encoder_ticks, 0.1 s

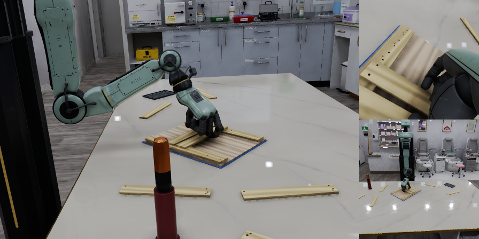R joints -9 -8 123 -20 -94 50, 477 14 19, -3 17 -99, 70 -70 -14, 30, tips 22 23 129, 22 90 130, 8 52 89, -14 49 79. Torso joints 601. Base. Camera 398 -1089 445, 0 95 -32, 100 -2 -5
1948,1962,3451,1819,982,2621,30,22,23,129,22,90,130,8,52,89,-14,49,79,601,0,0,2048

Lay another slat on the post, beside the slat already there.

1947,1962,3454,1819,980,2621,30,22,23,129,22,90,131,8,53,89,-14,49,79,601,0,0,2048
